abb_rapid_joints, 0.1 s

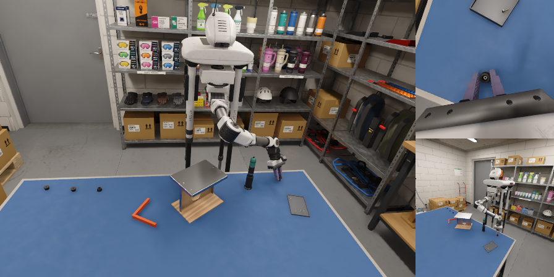R joints 2 86 -117 117 -137 70 99, 554 379 785, 40 24 -88, 52 -85 0, 24. Torso joints 687. Base. Camera 1649 -239 1700, -86 12 -50, 10 99 7
MoveAbsJ [1.6,86.3,-117.3,117.1,-136.6,69.7,99.3], vmax, fine, tool0;
g_MoveTo 23.6;
Set_torso [687.1];
Set_base [0.0,0.0,0.0];

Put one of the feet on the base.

MoveAbsJ [3.6,89.0,-114.1,120.0,-132.8,70.1,97.5], vmax, fine, tool0;
g_MoveTo 19.8;
Set_base [0.0,-0.1,0.0];
